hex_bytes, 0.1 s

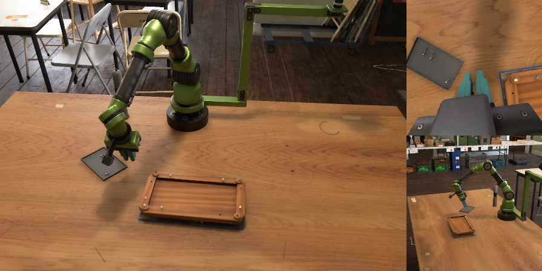R -228 739 841, 4 93 36, 99 0 -10, 11. Camera 830, 1 61 79, 100 -1 0

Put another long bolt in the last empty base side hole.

8286FE85D77B8D6917E17
